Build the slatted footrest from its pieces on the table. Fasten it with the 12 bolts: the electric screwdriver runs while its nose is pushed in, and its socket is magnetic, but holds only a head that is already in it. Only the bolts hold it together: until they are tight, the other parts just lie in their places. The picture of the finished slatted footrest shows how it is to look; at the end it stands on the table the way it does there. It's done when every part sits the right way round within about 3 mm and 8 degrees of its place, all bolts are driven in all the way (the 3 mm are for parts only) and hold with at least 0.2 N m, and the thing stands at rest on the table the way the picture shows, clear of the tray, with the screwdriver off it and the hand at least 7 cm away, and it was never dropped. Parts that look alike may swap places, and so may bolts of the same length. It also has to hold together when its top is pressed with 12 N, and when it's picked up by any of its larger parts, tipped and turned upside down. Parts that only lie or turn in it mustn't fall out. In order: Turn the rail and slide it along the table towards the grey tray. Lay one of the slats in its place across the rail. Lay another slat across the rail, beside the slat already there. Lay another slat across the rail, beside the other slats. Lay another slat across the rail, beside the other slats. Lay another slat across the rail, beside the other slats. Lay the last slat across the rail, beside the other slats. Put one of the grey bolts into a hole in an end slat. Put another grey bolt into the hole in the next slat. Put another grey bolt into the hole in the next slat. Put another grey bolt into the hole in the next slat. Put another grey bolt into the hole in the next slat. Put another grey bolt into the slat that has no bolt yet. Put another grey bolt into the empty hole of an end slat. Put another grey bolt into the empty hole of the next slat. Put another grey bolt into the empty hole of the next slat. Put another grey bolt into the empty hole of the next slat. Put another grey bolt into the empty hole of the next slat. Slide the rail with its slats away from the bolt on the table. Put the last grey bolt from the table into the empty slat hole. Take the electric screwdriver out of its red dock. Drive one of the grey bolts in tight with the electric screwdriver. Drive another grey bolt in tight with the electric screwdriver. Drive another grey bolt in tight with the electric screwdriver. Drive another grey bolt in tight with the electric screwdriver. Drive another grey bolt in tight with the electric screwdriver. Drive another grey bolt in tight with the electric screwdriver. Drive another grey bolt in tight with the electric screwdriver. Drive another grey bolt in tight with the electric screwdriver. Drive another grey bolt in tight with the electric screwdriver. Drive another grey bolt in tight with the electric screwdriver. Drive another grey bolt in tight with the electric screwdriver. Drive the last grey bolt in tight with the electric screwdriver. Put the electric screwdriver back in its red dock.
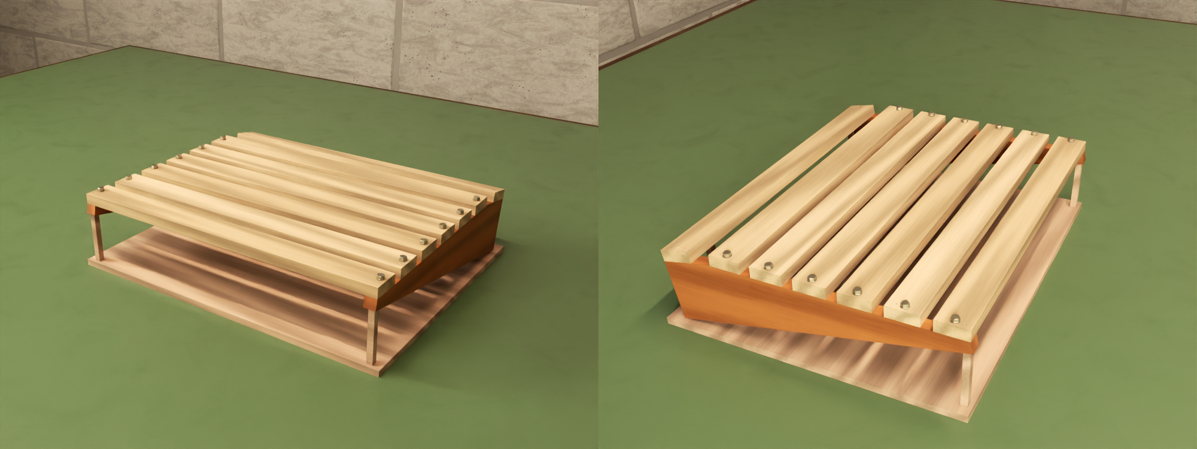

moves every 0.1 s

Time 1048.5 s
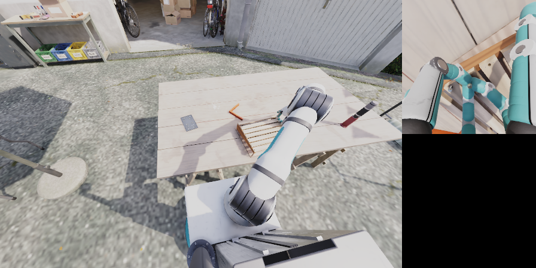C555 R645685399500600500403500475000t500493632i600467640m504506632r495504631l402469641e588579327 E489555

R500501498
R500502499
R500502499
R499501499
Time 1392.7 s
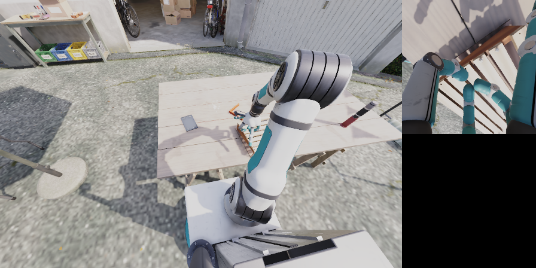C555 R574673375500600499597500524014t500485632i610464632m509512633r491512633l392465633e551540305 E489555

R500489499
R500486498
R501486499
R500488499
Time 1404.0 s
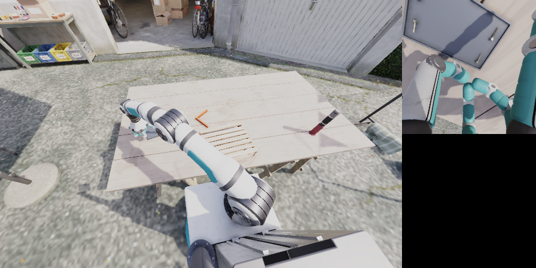C555 R401692383501600500492500400008t500488632i613463629m507510632r493509632l387463629e474594321 E489555

R504504498500501500500
R507510497500504500500
R510516496500506500500
R511518495500506500500
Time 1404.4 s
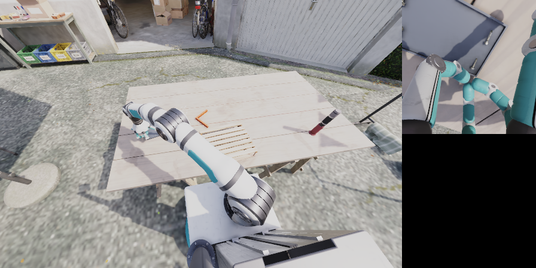C555 R404698382501600500486500401008t500488632i613463629m507510632r493509632l387463629e475594321 E489555

R508516496500504500500
R504510498
R501505499
hold
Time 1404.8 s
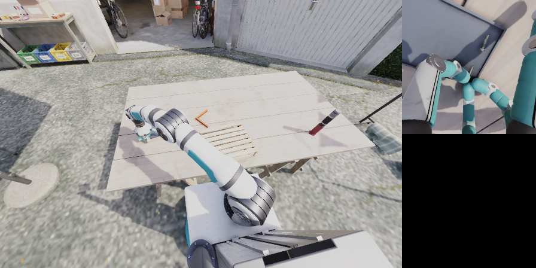C555 R405702381501600500484500401008t500488632i613463629m507510632r493509632l387463629e475595321 E489555

hold
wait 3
R501500499
R501502499
R502503500
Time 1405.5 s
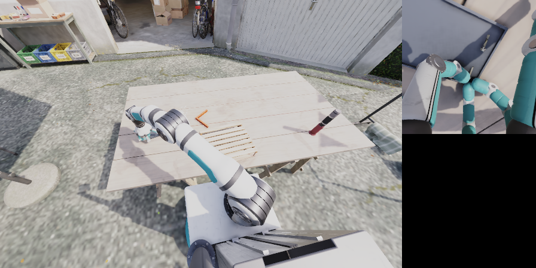C555 R405703381501600500484500401008t500488632i613463629m507510632r493509632l387463629e475595321 E489555

R502502501
R502501503
R502502505r500501501
R503502506
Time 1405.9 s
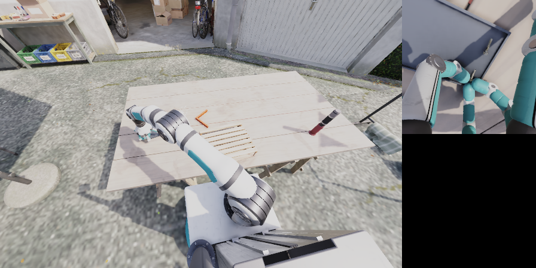C555 R405703383501600500484500401007t500488632i613463629m507509632r493509631l387463629e475597322 E489555

R503501507
R503501509
R503500510
R503500509r499501502
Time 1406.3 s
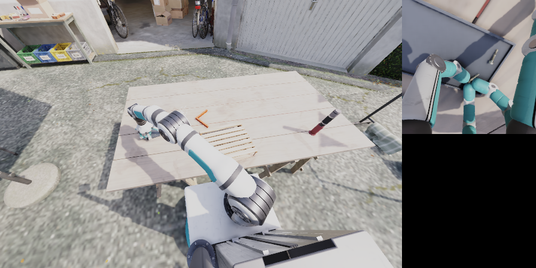C555 R406703387501600499484500401008t500488632i613463629m507510632r494510632l387463629e475600323 E489555

R502499509
R502499509
R503499509
R504499509
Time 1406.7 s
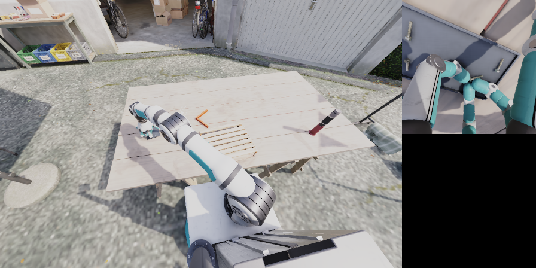C555 R407703391501600500484500401008t500488632i613463629m507510633r493510633l387463629e476604325 E489555

R503499509r499500500
R503499509
R503499509
R502498506t500497500m502502500r498503499
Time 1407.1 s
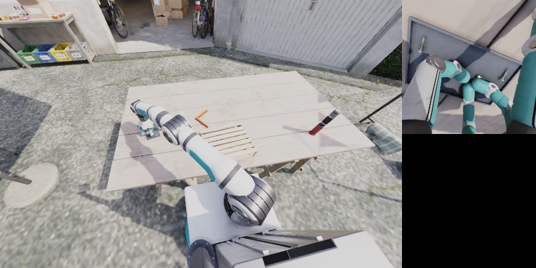C555 R408704395501600500484500401009t500488632i613463629m507510632r492510633l387463629e476609327 E489555

R502496501
R501493499
R501490499r500501500
R501489498501498501500
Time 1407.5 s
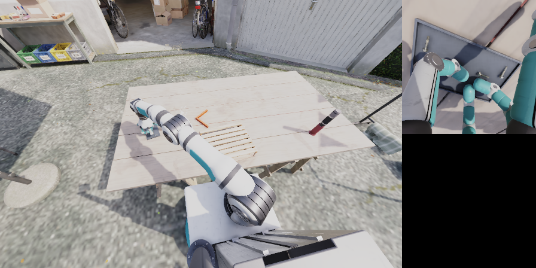C555 R408701395501600500484500401014t500485632i613463629m509512633r491513632l387463629e477608327 E489555

R501491498500494501500
R499491496500487500500
R498488495500479500500
R497484494500475500500
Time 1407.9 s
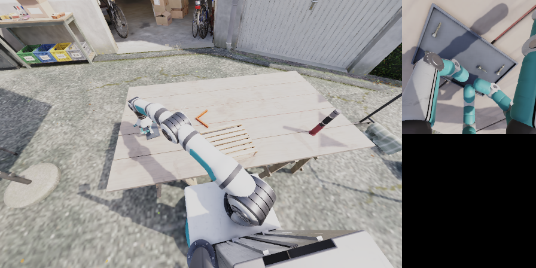C555 R407697394500600500507500400014t500485632i613463629m509512633r491513632l387463629e477604326 E489555

R498484494500474500500
R498486494500477500500
R499490495500483500500
R501494497500490500500
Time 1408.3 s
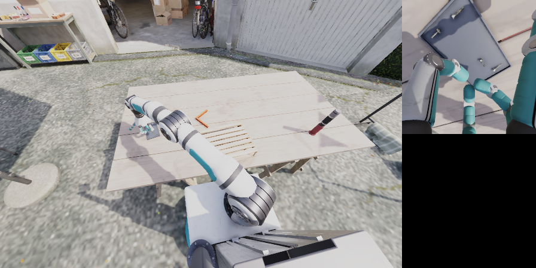C555 R405692392501600500536500407014t500485632i613463629m509512633r491513632l387463629e476600325 E489555

hold
hold
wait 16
Rt500499500m500501500
R504503499500501500500t500497500m501502500r499502500
